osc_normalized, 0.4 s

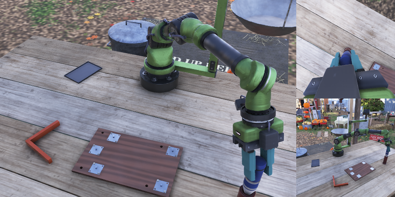R 509 414 960, 28 24 -93, 64 -77 0, 34. Camera 966 331 1502, -72 -29 -64, -36 93 -1

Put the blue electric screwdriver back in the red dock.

[0.009, 0.000, -0.034, 0.000, 0.000, 0.000, 0.99]
